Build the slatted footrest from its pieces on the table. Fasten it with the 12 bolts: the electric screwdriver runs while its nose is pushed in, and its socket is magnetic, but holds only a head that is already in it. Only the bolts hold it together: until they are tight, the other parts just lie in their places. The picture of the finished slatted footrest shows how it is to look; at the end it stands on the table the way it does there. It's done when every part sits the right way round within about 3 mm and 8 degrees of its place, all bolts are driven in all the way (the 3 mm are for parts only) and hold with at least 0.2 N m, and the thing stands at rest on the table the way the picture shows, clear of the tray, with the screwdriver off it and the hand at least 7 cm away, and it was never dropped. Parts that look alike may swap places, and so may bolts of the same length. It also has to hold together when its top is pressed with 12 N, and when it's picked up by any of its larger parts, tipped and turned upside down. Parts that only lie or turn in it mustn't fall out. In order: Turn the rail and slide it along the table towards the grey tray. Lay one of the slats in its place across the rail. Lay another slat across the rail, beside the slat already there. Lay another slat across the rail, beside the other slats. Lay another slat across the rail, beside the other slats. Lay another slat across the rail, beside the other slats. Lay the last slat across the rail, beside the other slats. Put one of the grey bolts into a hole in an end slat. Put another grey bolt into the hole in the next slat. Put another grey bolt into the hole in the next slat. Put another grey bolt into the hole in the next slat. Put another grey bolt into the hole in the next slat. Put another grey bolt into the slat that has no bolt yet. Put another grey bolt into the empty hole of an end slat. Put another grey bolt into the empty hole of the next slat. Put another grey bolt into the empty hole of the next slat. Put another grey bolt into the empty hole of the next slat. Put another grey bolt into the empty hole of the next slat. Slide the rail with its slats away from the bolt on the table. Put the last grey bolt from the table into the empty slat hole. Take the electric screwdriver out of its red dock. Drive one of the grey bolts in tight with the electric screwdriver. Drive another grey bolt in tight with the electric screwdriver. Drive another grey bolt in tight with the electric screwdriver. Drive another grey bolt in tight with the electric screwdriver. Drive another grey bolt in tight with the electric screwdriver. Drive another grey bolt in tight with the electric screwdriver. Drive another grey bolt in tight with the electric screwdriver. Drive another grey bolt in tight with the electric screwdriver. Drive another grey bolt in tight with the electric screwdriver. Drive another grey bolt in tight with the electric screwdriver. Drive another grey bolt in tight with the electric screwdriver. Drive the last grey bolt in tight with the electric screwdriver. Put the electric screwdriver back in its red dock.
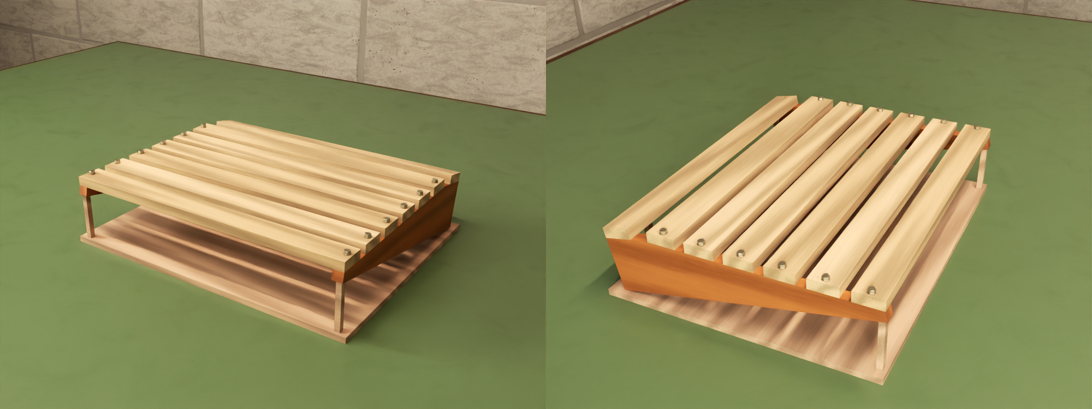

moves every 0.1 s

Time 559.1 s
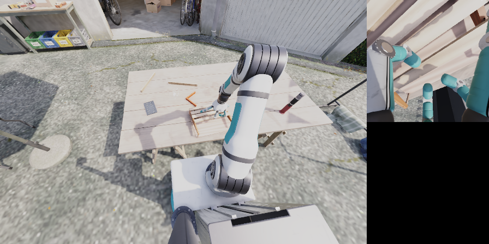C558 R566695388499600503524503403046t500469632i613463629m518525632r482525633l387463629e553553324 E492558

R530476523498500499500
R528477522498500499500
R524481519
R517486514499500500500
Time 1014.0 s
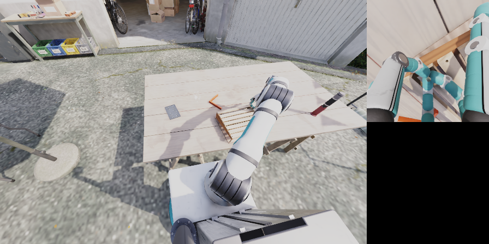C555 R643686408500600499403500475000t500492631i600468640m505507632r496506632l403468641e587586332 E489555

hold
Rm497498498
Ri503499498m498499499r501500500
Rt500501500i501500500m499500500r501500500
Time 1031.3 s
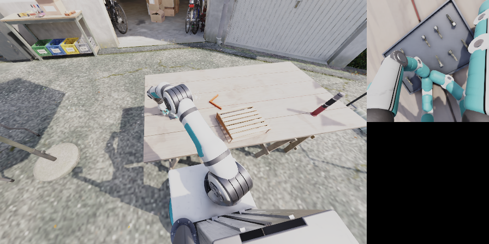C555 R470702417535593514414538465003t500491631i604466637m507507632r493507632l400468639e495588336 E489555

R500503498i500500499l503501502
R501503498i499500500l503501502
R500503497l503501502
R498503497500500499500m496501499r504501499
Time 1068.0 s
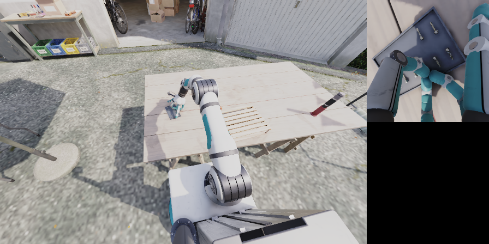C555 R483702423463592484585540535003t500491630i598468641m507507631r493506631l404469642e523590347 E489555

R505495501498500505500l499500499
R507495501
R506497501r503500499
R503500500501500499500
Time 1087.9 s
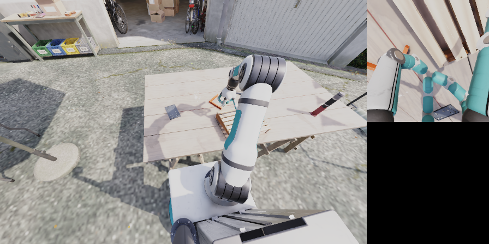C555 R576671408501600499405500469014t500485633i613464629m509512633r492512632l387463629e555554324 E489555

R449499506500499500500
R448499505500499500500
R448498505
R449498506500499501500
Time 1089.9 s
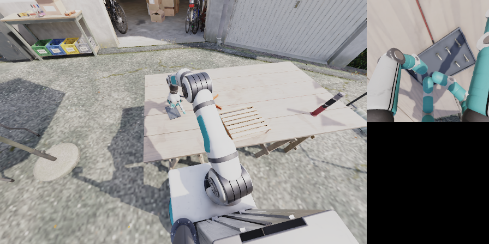C555 R483691422501600499407501462014t500485633i613464629m509512633r492512632l387463629e513577339 E489555

R496504500
hold
hold
hold
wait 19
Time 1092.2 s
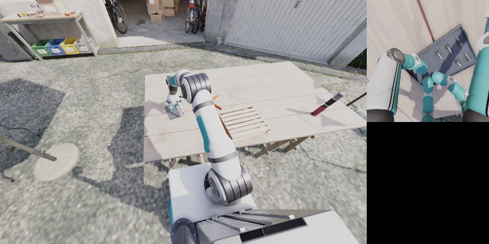C555 R482692422501600500407501462014t500485633i613464629m509512633r492512632l387463629e512578339 E489555

R501502496t500498500m501501500r498501501
R502508492
R503514488500499500500
R503519485m501501500r500501500
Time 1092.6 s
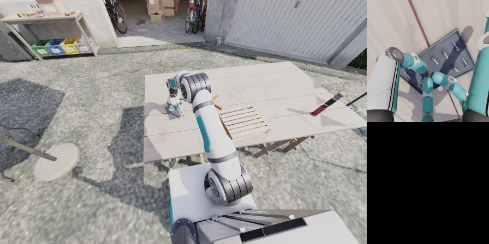C555 R482696419501600500408501462016t500484633i613464629m509513633r490513633l387463629e512577339 E489555

R502518487500499501500
R502513493
R502507497
hold
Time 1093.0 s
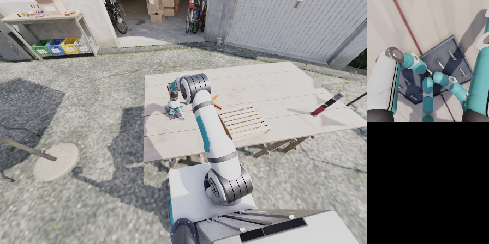C555 R483702416500600499408500461017t500483633i613464629m510514633r490513633l387463629e511578339 E489555

hold
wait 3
R501500500
R501502500
R501504500
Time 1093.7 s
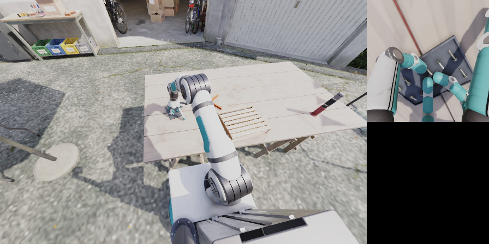C555 R483703416500600499408500461017t500483633i613464629m510514633r490513633l387463629e511579339 E489555

R501504500
R501503500
hold
Rt500501501m498498500r502498500
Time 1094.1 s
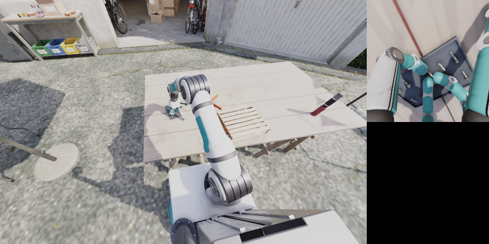C555 R483704417500600500408500461016t500485631i613464629m510514633r491513633l387463629e511580340 E489555

R501502500t500499501m500499500r500499500
R502502500t500501500i499500501m498498499r501498499l501500501
Rt500503498i496501504m497497497r502496497l504501504
R502502499i493502506m497496497l507502506
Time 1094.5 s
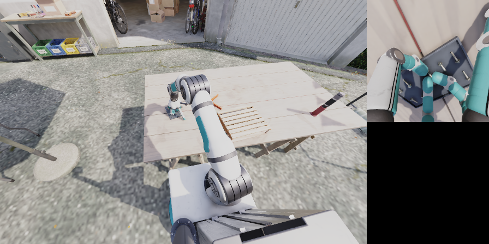C555 R483704417500600500408500461013t500487630i612464630m509512632r492512632l387463629e511580340 E489555

Rt500502499i493502506r502497498l507502506
Rt500500502i494502505m500499500r501499500l506502505
Rt500499502i494502504r501500500l506502505
Ri496501503m499500500l504502503
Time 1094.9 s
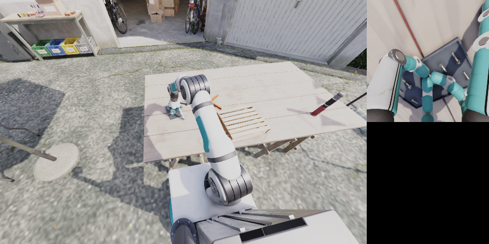C555 R483704417500600500408500461007t500489629i606466636m508510631r493509631l394465635e511580340 E489555

Rt500500501l502501501
R501500498i496501503m499499500
R501497498i497501502
R501493498r501499500
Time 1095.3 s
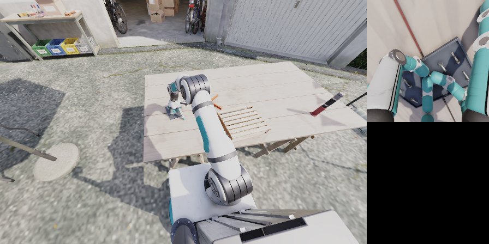C555 R483704417500600500408500461007t500489630i604466637m507509631r493509631l396466637e511579340 E489555

R501488498l498500499
R499487498500500499500i498501502
R495491497502500495500t500501500i497501502
R489497495504500490500i499501501m498499499
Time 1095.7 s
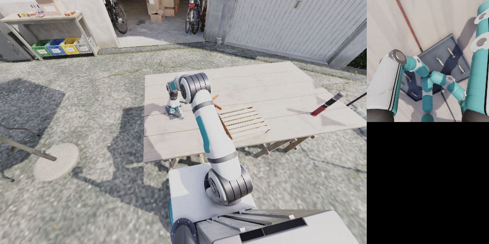C555 R483700416502600500408502461007t500489630i602467638m508509631r493509631l397467637e510577338 E489555

R482499492506500484500i502500499r502499499l499499499
R478499491508501481500i501500499
R479501492508501482500i501499499
R485502494507500486500i501499499
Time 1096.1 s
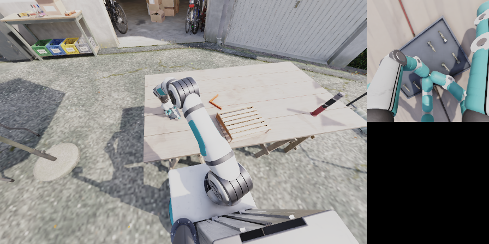C555 R475700414528596510412529464006t500490630i601467639m507509631r493508631l396466637e499580335 E489555

R491503497504500492500i499500500
R496502499502500496500i499500500
R500501499
Ri499501501
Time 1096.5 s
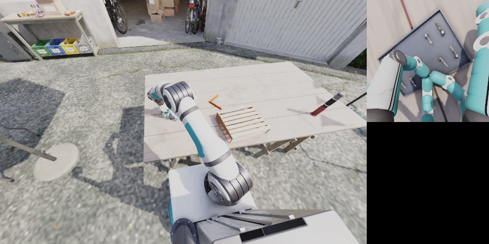C555 R472701413536592514415538465006t500490630i601467639m507509631r493508631l396466637e495584334 E489555

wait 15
Ri499500501
Ri498500501
Rl500501500
Rl501500500
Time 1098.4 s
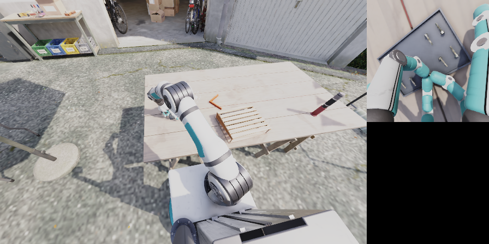C555 R472701413536592514415538465006t500490630i598468641m507509631r493508631l398467638e495584334 E489555

Ri498501501
Ri497501501
Ri498501501r502500500
Rm499499500
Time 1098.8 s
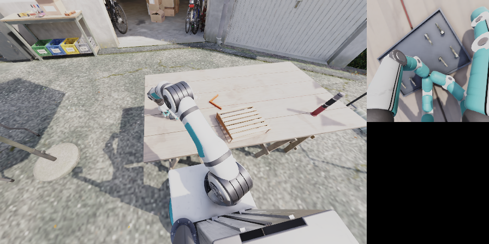C555 R472701413536592514415538465006t500490630i595469642m507509631r493508631l402468641e495584334 E489555

Ri501500500l495499496
hold
Rm498499499r501499499
R501499499i501500499
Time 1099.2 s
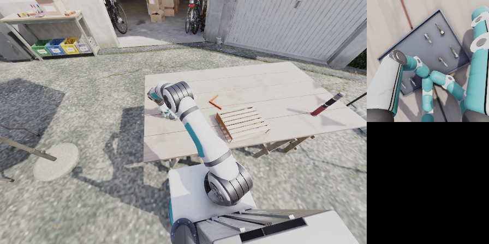C555 R472701413536592514415538465006t500490630i596469642m507509632r493508632l402468641e495584334 E489555

R501502498
R501504498l494498496
R501504498
R501503498
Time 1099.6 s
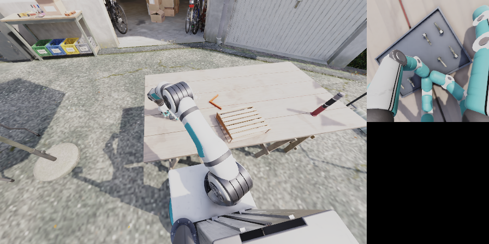C555 R472702413535593514414538465004t500490630i597469641m507508631r493507631l398467639e495584334 E489555

R500503498r502501500
R498503498t500501500m499501501
R498500497501500498500r502502501
R498497497502500496500
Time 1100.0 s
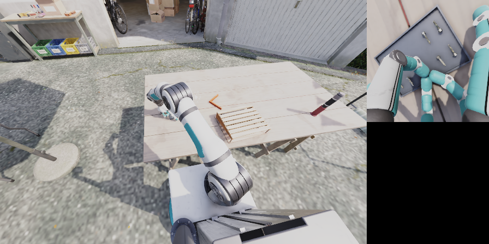C555 R471702412537592515415540465004t500490631i597469641m507507631r493506631l397467638e494585334 E489555

R497496497502500496500i500499500m498502501
R496495497502500496500t500502499
R496496497502500496500m497500499
R497498497t500501500m498498499r502499499
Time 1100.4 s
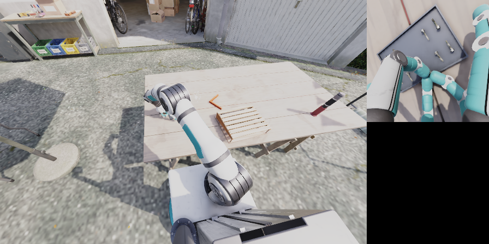C555 R470701412542589517417545466005t500491631i597468641m507509633r493508632l397467638e492585333 E489555

R499500498499500501500m498498498
R500502499498500505500
R501503499496500510500m498498498r503499498
R500503499494500514500
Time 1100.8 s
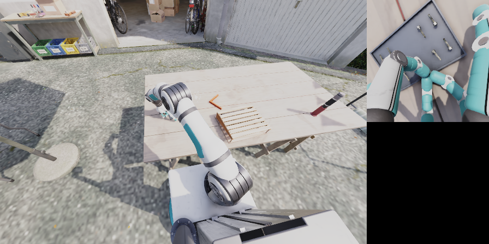C555 R469702411533593513414535464004t500491631i597468641m507508632r493507632l397467638e493584333 E489555

R500501500494500515500
R500502499494500514500
R500501499495500511500
R500501499497500508500t500501499r502500499
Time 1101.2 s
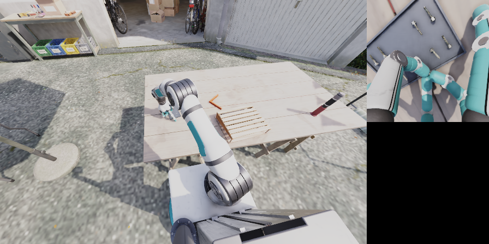C555 R468703411516599506409517462004t500490631i597468641m507508632r493506631l397467638e499581335 E489555

R501498499
R502495499t500502499m497500500
R501490500
R501485500499500501500m498499499
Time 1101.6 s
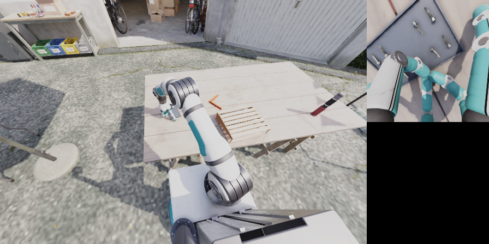C555 R468701411513599505408514462004t500491631i597468641m507508632r493507632l397467638e500580335 E489555

R501481499497500507500r503499499
R502481500495500513500
R502487501496500510500
R501495500498500504500
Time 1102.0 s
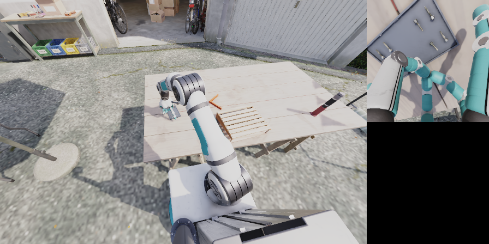C555 R467695411501600500408501462003t500491631i597468641m507508632r493506632l397467638e504575334 E489555

hold
hold
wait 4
Rr503500498
hold
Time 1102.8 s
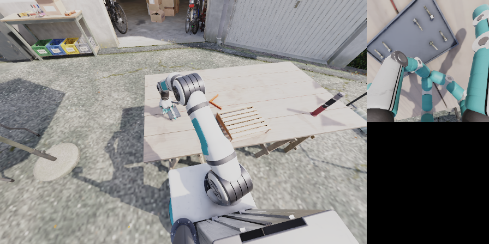C555 R467695411501600500408501462003t500491631i597468641m507508632r493506632l397467638e505575335 E489555

R502499499501500499500
R503499500502500496500
R505499500504500491500r504500498
R507500501506500486500
